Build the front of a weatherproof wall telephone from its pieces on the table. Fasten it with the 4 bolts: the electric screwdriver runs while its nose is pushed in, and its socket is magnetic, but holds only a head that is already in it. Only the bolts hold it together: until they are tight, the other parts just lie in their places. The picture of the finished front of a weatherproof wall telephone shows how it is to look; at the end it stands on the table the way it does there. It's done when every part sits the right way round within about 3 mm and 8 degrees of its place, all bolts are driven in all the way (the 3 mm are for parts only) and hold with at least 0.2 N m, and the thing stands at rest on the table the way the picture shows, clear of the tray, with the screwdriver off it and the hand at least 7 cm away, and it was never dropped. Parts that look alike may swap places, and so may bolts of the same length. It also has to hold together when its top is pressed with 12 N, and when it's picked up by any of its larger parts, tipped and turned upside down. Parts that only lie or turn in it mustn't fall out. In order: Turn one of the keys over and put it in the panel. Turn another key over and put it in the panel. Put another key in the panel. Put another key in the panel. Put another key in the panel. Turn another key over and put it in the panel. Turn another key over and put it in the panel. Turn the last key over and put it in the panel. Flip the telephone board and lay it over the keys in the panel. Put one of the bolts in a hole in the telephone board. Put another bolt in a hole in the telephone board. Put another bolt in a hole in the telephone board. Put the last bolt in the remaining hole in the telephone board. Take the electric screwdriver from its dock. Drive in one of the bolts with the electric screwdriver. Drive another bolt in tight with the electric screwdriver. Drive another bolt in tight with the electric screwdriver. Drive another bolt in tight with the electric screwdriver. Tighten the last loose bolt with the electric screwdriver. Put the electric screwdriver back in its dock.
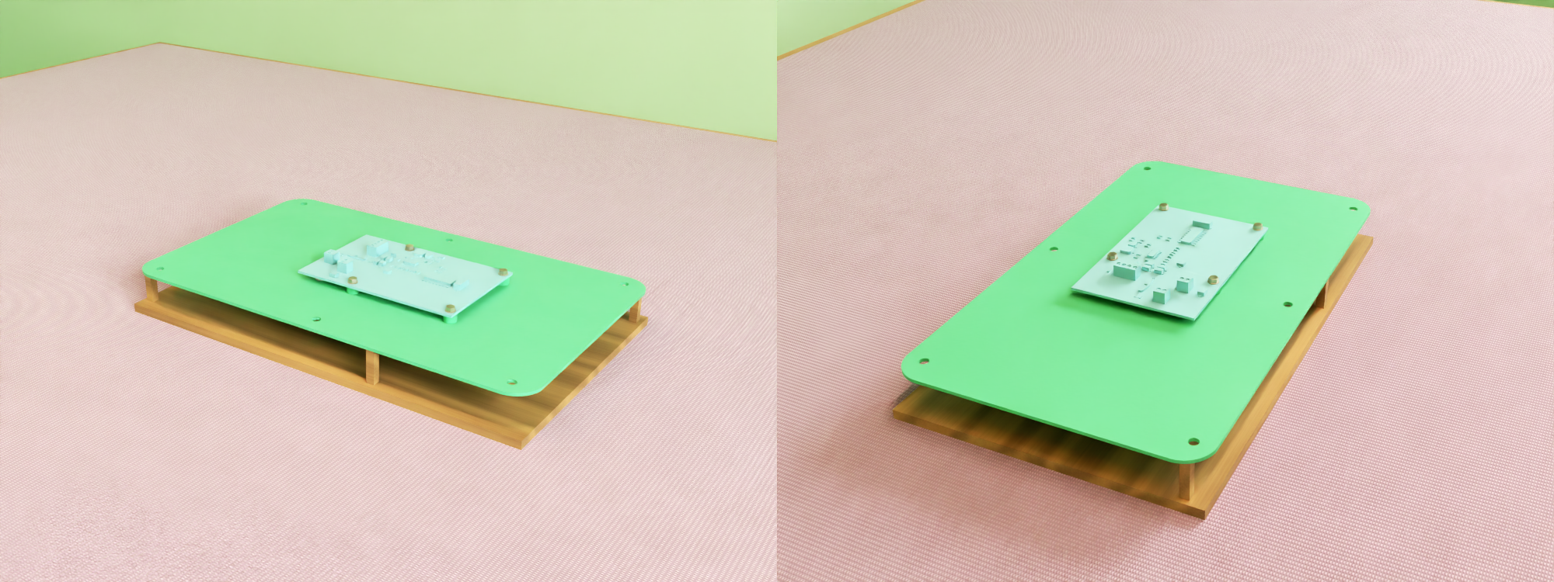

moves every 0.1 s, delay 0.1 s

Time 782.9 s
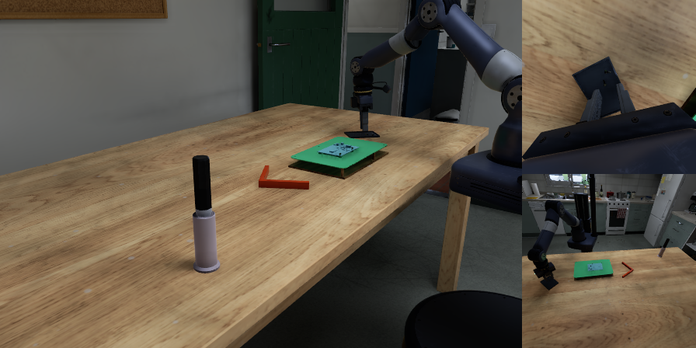C519 R598599657509600498495499400030e633497597

hold
hold
hold
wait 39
R501500500500500500487
R500503499
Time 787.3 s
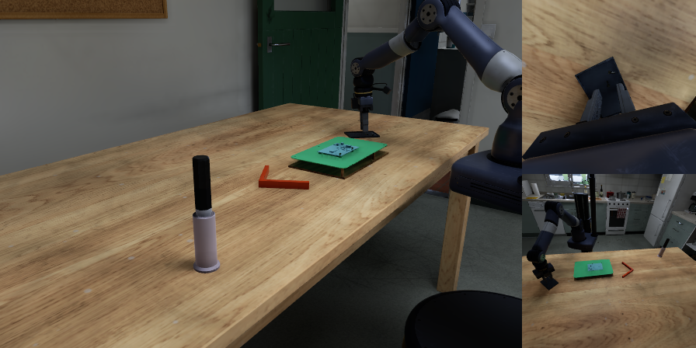C519 R598600658509600499495499400029e633498598

R500506499
R499506499
R500505500
R500503500
hold
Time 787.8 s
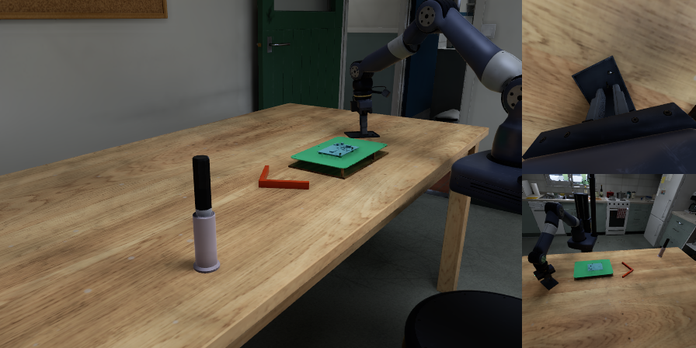C519 R598603659509600499495499400017e632500599

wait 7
R501501499
R501502499
R501502500
R501501500
R501499500
